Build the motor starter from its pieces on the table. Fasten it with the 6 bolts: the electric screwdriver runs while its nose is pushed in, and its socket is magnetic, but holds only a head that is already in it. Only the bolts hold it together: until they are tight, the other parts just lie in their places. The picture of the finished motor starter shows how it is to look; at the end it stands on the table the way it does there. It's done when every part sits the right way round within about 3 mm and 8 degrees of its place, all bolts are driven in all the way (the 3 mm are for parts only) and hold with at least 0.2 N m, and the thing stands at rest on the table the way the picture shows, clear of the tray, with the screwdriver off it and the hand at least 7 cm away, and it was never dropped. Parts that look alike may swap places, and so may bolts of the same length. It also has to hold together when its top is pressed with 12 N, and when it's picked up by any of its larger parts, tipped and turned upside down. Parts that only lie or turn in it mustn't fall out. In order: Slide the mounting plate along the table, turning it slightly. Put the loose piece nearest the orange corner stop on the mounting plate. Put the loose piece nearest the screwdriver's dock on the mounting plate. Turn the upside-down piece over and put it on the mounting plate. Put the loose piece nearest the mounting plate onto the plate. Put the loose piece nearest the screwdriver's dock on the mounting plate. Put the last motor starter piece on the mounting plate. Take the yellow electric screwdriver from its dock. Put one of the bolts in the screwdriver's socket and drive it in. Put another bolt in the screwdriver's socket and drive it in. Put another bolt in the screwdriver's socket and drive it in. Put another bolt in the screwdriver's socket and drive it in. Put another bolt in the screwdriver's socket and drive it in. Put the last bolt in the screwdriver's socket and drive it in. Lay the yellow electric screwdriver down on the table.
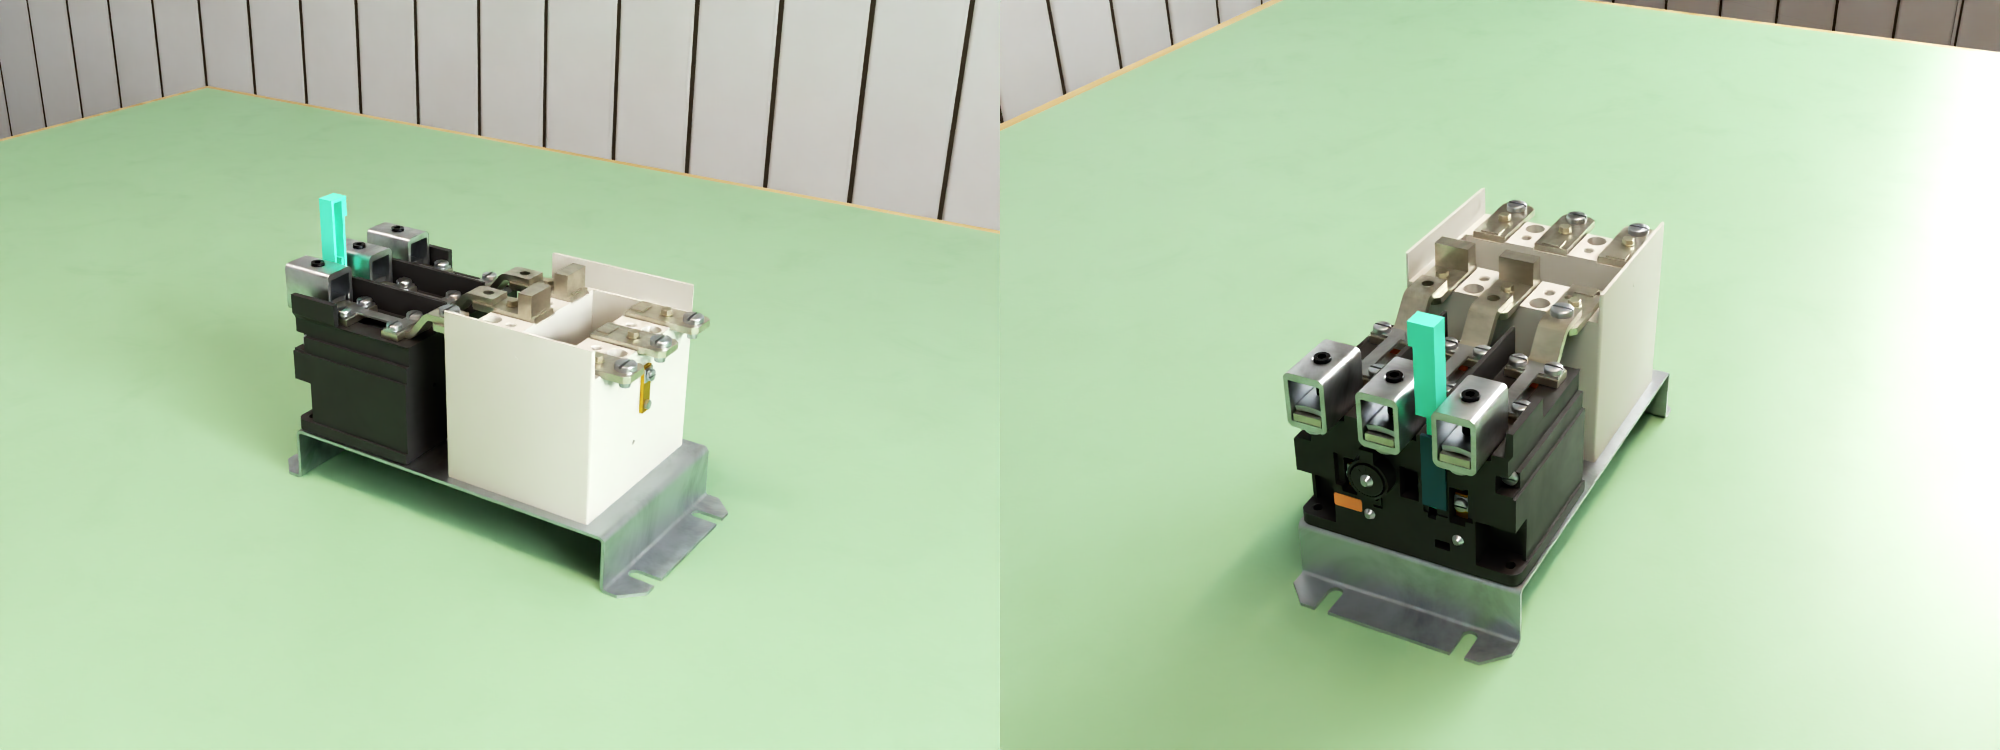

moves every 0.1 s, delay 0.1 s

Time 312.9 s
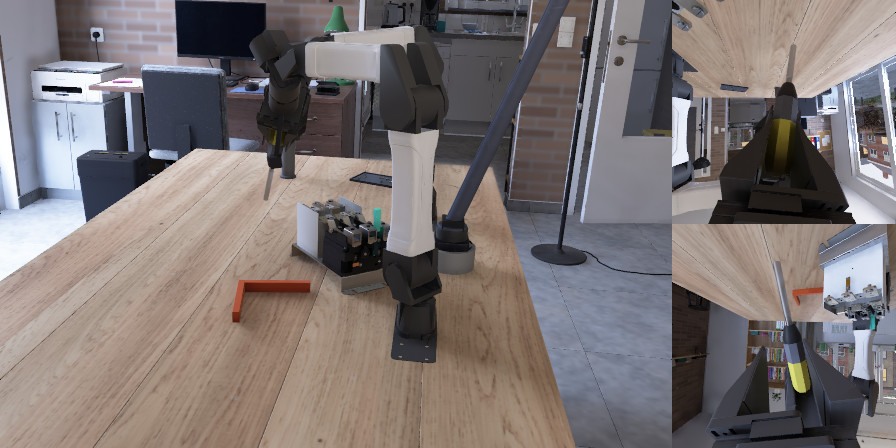C520 R467586614475549416595530490049 L472582598495554584402483505030

R475529569512525488500
R479527571512525489500
R483524571511525489500
R486523572511525489500
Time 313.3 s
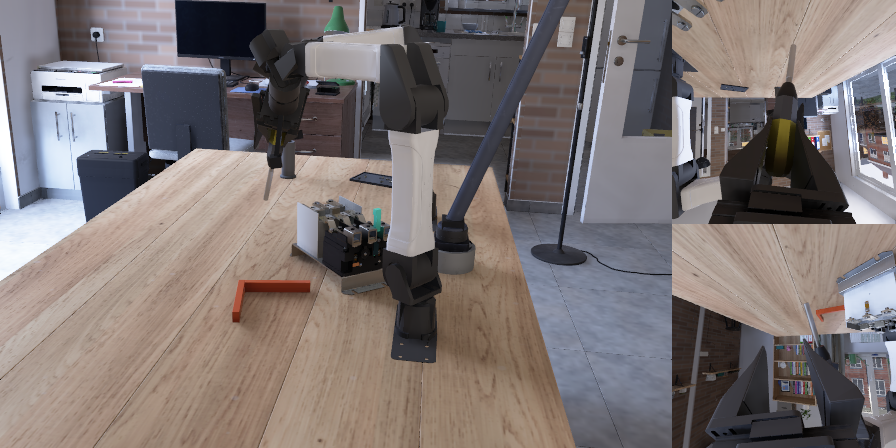C520 R460593633462559428593524471049 L472582598495554584402483505030

R490524573510524489500
R496525574510524488500
R502525574510524487500
R507525574510524487500
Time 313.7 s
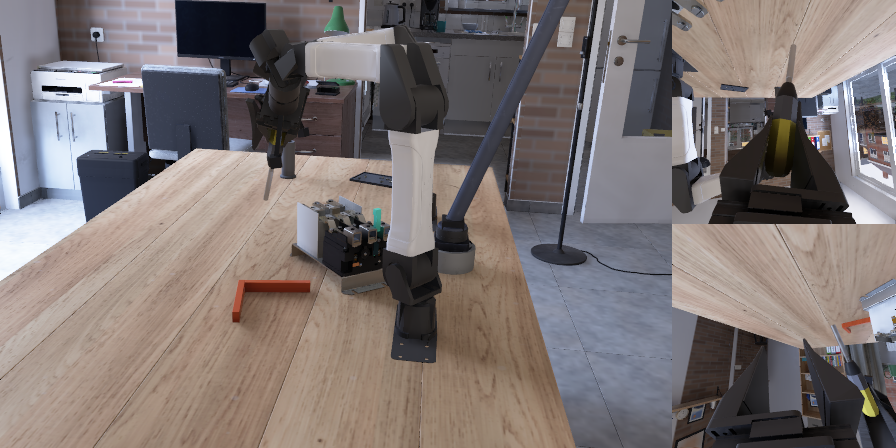C520 R457599653453567443586520453049 L472582598495554584402483505030

R512524573509524486500
R516524573508524486500
R520524573508524486500
R524523572508523486503
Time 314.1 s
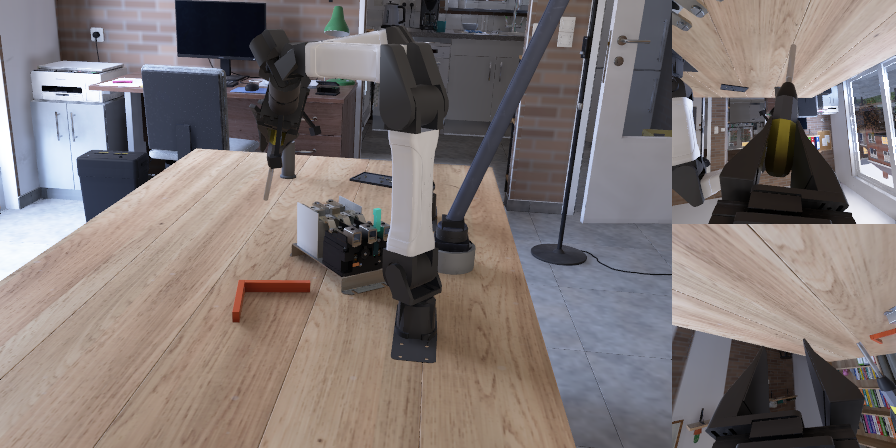C520 R459605673449575459575517437049 L472582598495554584402483505030

R527522570507523485500
R531522567506523485492
R535521565506523484500
R538519563505523484490
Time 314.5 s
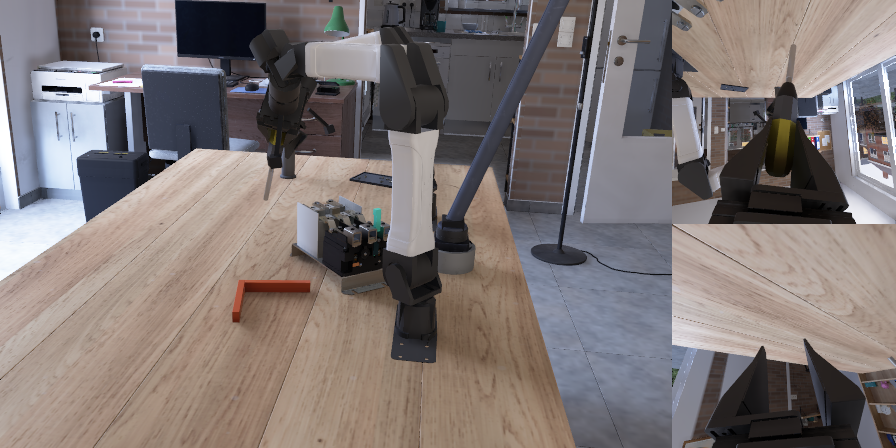C520 R466611693449582474562514423044 L472582598495554584402483505030

R543518560505523484500
R547518558504522484496
R551519555504522483500
R554519552503522483497
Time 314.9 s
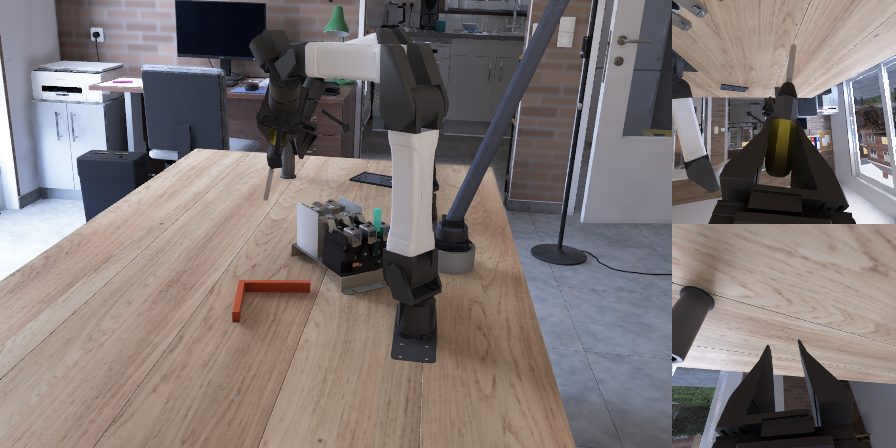C520 R477615710455588488546511412036 L472582598495554584402483505030

R557518549503522482500
R560517546502522483496
R562515543501522482500
R565515540501522482497
